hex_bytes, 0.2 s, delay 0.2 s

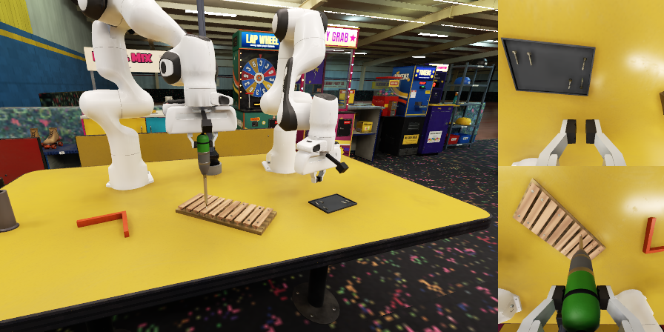R -134 157 713, 0 100 2, -95 1 -30, 36. L 244 304 815, 0 100 0, -82 -1 -57, 11. Camera 401, 0 30 95, 100 -1 0

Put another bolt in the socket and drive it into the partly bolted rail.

800800800800800800FFA7F37A389F7FF7FB825DCE
